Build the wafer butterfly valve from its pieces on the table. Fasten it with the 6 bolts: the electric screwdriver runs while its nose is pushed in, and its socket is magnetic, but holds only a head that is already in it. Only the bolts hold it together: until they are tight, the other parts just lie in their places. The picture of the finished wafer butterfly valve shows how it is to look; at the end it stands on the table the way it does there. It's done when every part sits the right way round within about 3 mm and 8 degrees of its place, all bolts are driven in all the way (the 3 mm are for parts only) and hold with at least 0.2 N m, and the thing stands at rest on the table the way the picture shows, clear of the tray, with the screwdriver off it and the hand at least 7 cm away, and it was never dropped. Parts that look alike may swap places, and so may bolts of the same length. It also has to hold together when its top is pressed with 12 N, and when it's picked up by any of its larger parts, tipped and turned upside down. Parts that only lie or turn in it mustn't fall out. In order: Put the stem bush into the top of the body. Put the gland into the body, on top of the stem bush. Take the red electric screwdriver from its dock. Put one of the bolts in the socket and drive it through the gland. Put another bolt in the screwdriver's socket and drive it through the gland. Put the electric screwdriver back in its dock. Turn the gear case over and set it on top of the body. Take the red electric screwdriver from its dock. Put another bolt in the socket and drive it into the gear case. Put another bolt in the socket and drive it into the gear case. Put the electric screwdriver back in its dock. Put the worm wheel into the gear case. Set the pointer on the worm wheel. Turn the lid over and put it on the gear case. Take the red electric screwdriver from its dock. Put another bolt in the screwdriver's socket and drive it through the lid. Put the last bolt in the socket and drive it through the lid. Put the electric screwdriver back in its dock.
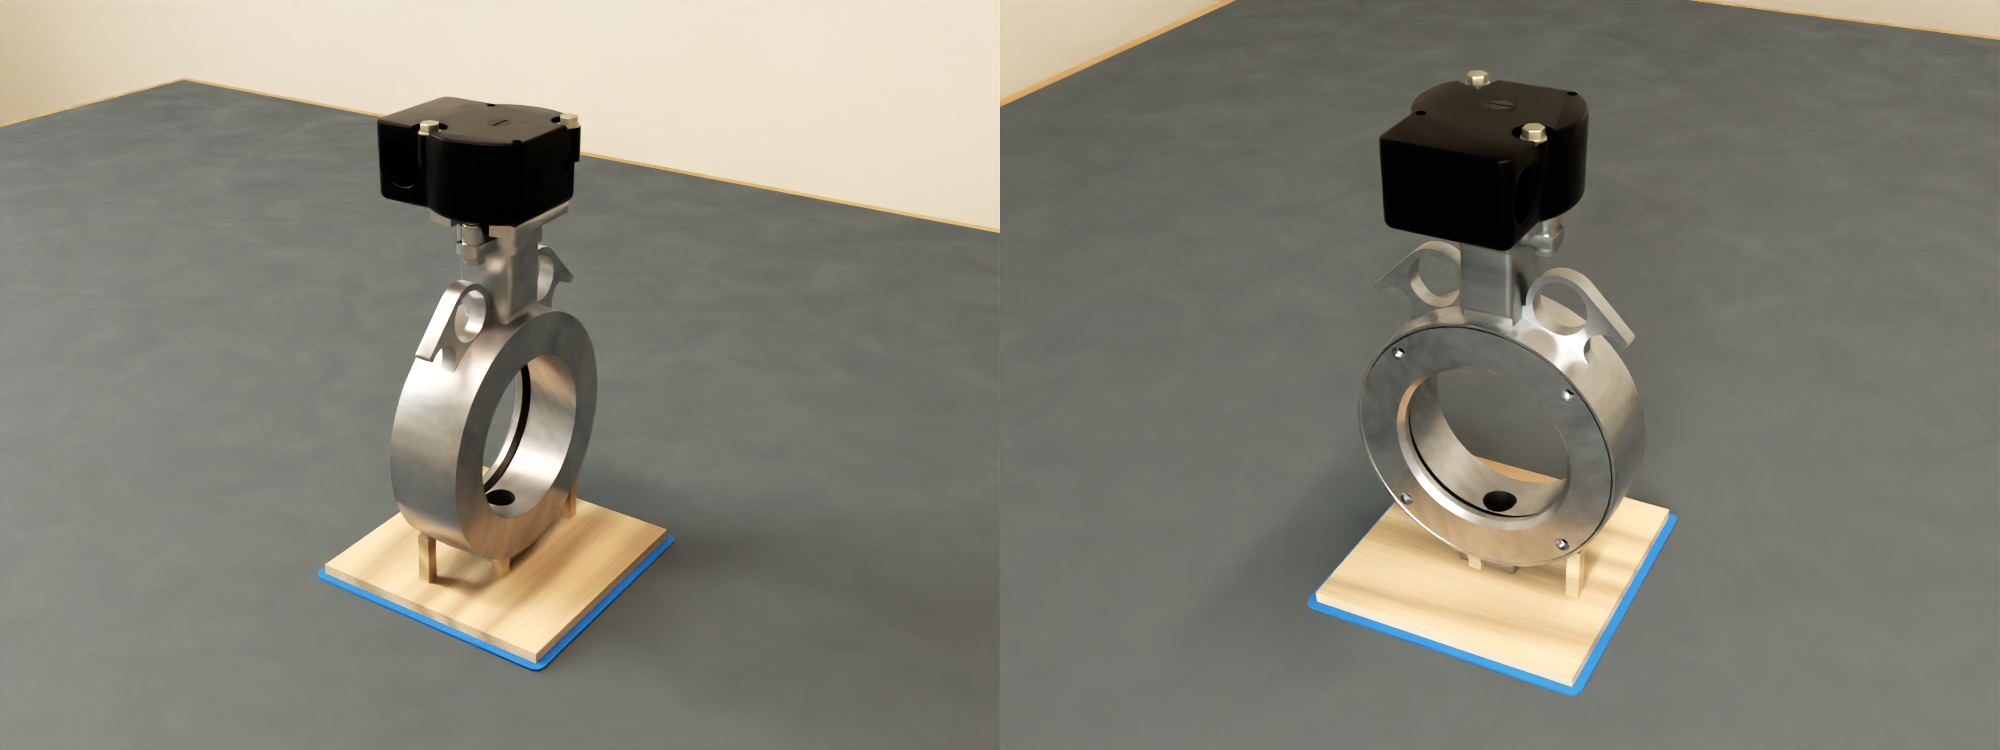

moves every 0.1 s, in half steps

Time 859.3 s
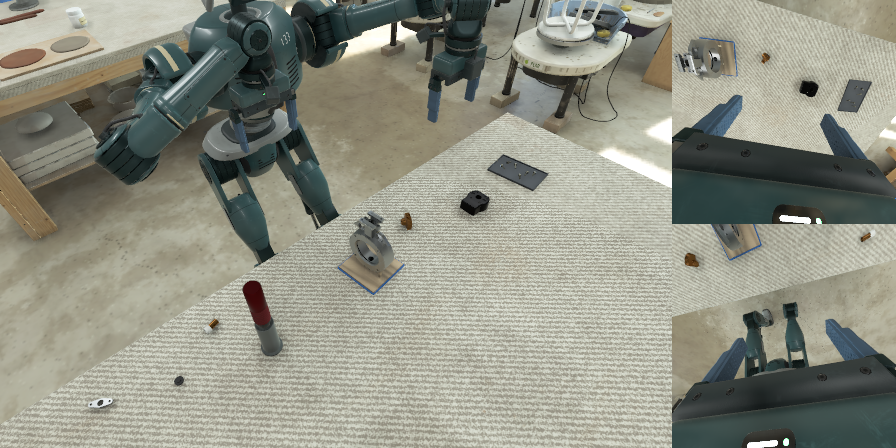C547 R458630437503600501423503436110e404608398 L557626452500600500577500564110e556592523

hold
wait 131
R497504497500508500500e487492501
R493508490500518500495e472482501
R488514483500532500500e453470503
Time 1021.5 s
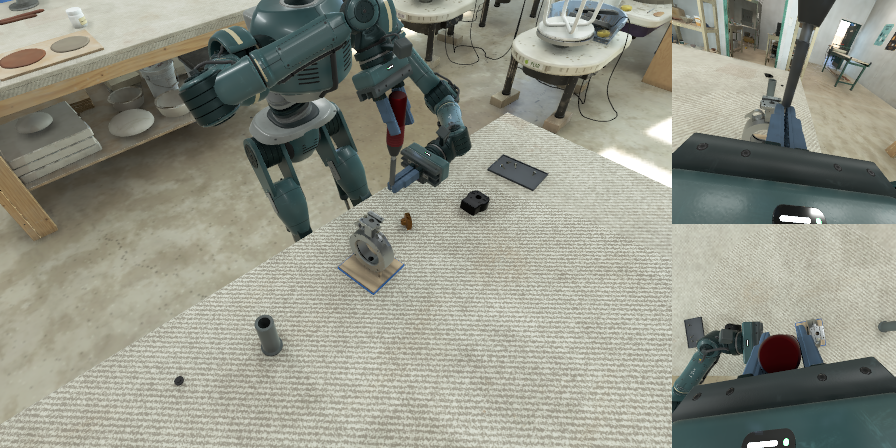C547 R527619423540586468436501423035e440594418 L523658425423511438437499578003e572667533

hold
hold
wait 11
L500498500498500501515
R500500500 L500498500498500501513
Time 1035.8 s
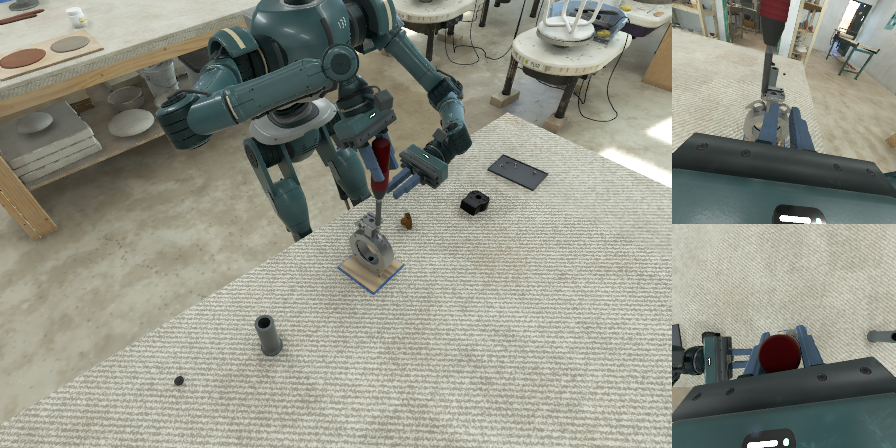C547 R518631404540586468436502423035e427604416 L523661425424521439437499578016e574664532

hold
hold
R500508500
R500514500
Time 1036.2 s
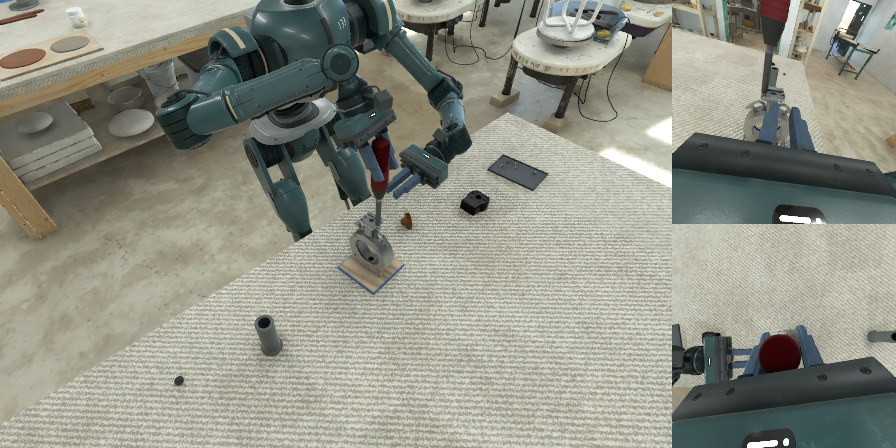C547 R518631404540586468436502423035e427604416 L523661425424521439437499578016e574664532

R500516500
R499514498
hold
hold
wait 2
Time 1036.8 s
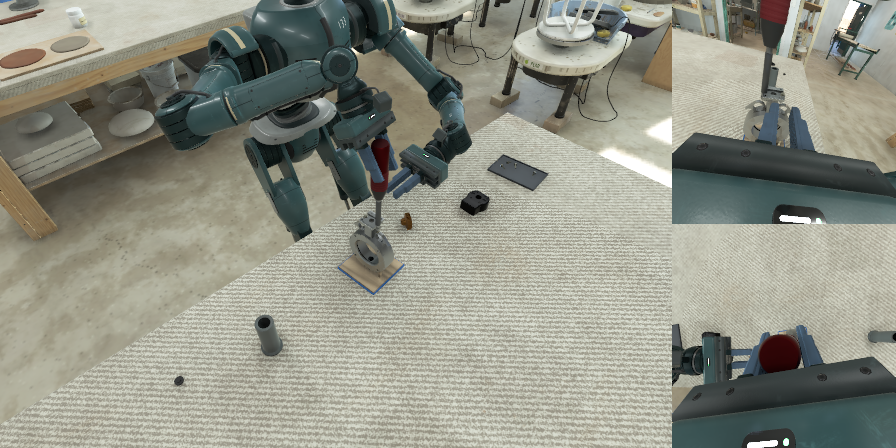C547 R518632404540586468436502423035e426604416 L523661425424521439437499578016e574664532

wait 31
R502510499 L503500501
R502502499 L509498505
R500490500 L519494513
R499478498 L528490525
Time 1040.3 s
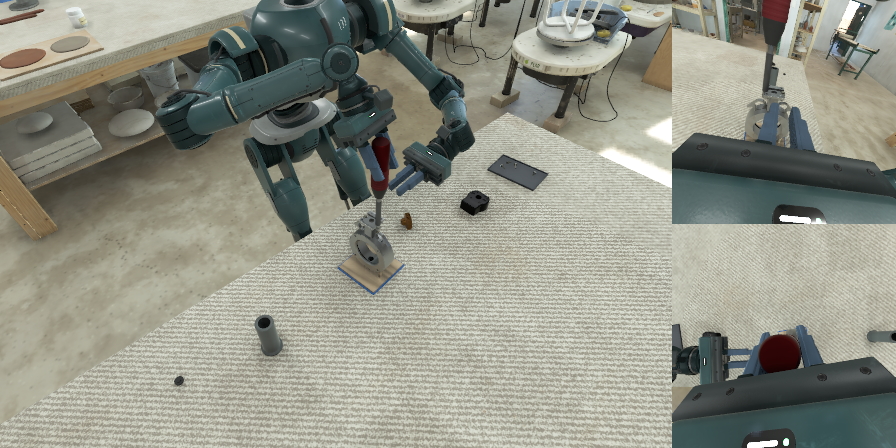C547 R518631404540586469436502423035e427604416 L526660427424521439437499578016e576663534

R490474491501502502500 L535484535
R477470482501506502500 L536472547499500503500
R460486470501512502500 L539464557497500503500
R442502453502518504500 L541462563497500503500
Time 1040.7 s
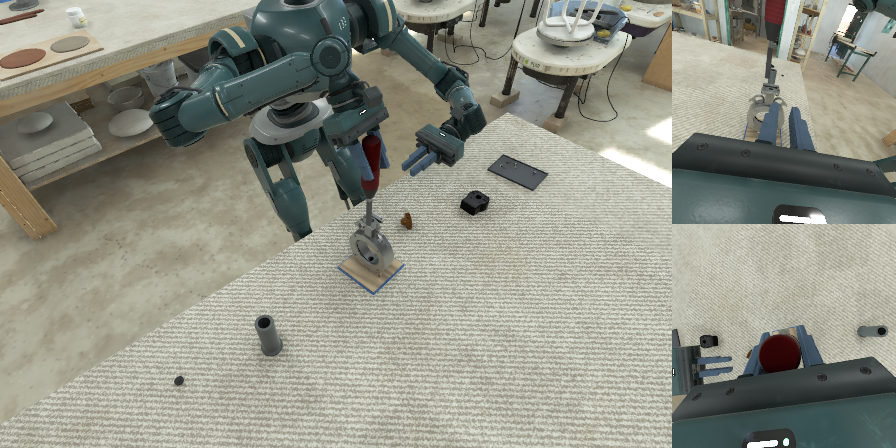C547 R512627399537587467431502428035e424602416 L535654438424519438437499578016e581662544

R430512446504520505500 L541458563495500504500
R426514446504522505500 L541456563495502504500
R425514444502524504500 L541456563497502503500
R427514443501522502500 L544456564498500505500
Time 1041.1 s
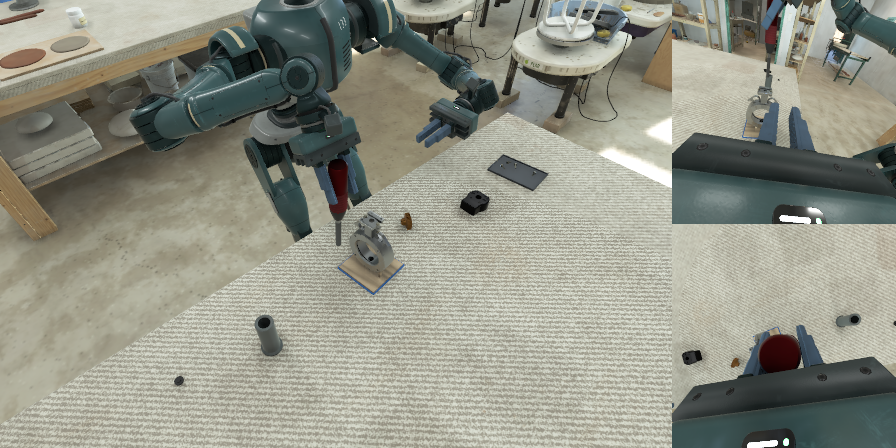C547 R495630386528589464420501441035e414605417 L544644452423515438437499578016e586659557

R428514442501522502500 L544456564496500506500
R428514442499522503500 L542456565495502504500
R427514443498522501500 L540458561497502503500
R425514444497522499500e459506516 L539460557497500503500
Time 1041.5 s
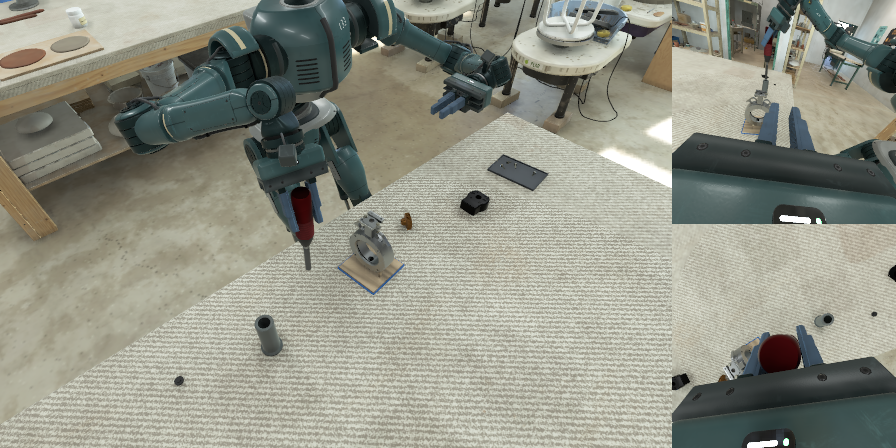C547 R479634373521589459411501455035e404608420 L554635466423511437437499578016e588655570

R425514444497522499500 L531468545497500503500
R427510443497522497500 L522478530e502484523
R429512444497522497500 L513488514
R432514445495520498500
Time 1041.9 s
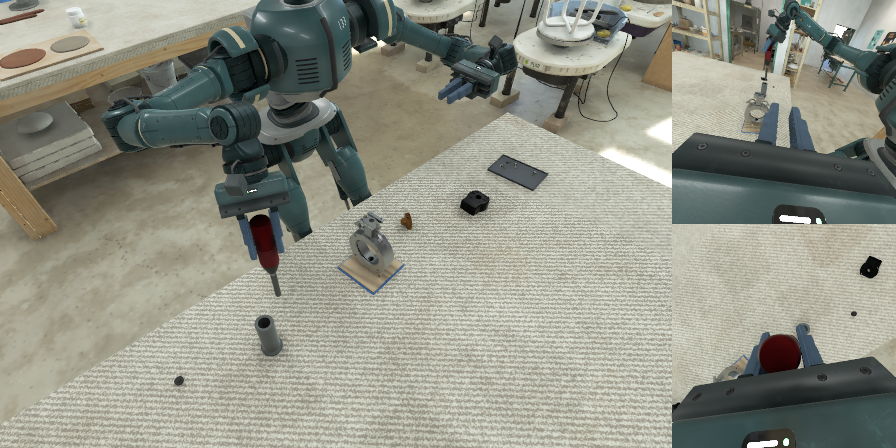C547 R463638361515587454404501471035e396609423 L558630472423510437437499578016e589652576

R447512454495516498500
R461502467497512497500
R478498481
R493498494500502500500
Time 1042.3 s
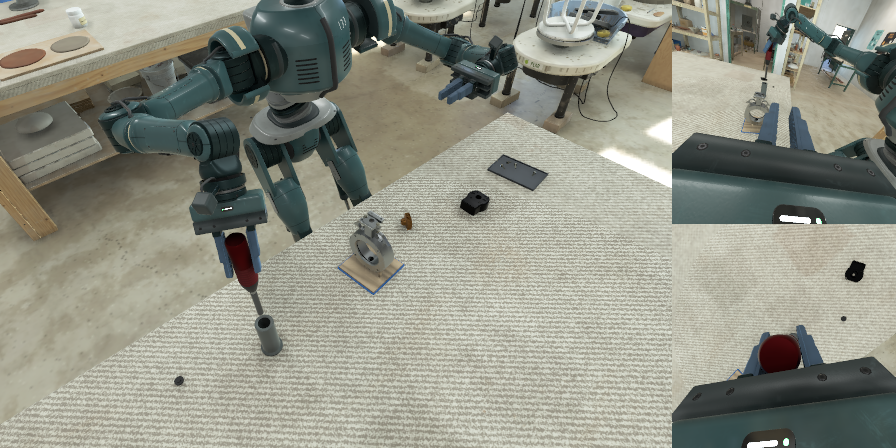C547 R455639354513586451403502477035e393611425 L558631472423510438437499578016e589652576

hold
R501496502
hold
hold
R501498502
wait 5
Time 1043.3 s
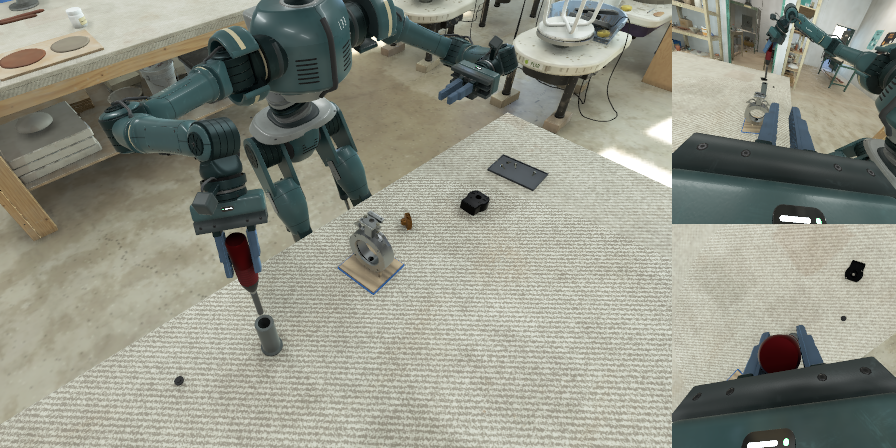C547 R456639354513586451403502478035e394611425 L558631472423510438437499578016e589652576

R500504500
R500514500
R500528500
R498540501
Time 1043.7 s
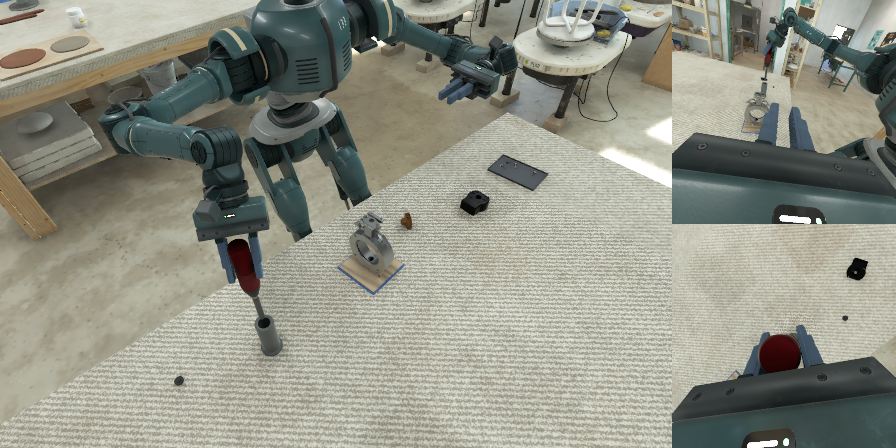C547 R456644354513586451403502478035e393612425 L558631472423510438437499578016e589652576

R499550503
R501552502
R500550500
R500550500
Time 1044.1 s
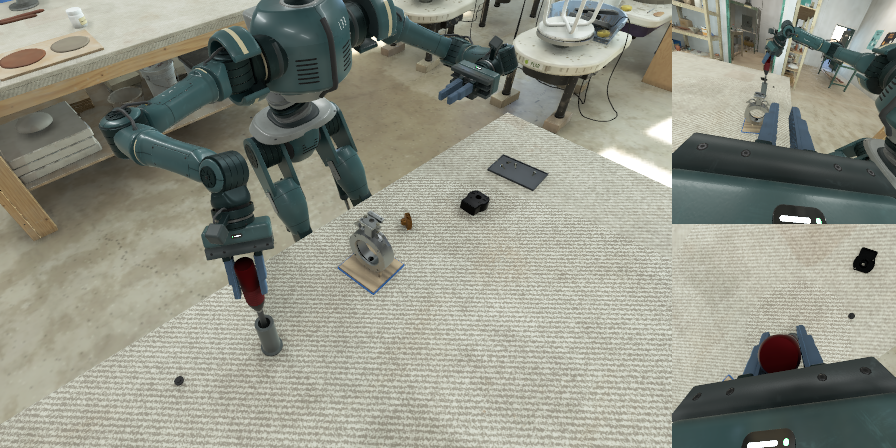C547 R456656354513586451403502478035e391615426 L558631472423510438437499578016e589652576

R499552503
R499552503
R498546501
R500540500
